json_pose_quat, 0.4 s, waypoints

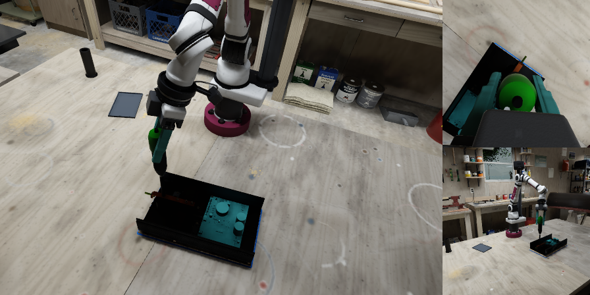R 419 -29 996, 18 -25 -95, -81 -59 0, 37. Camera 760 214 1432, -67 -20 -72, -36 93 8
{"arm": {"position": [0.419, -0.029, 0.996], "rotation": [0.071, 0.881, -0.446, 0.137], "gripper": 0.037}}

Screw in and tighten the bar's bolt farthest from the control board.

{"arm": {"position": [0.419, -0.029, 0.992], "rotation": [0.070, 0.881, -0.447, 0.138], "gripper": 0.020}}
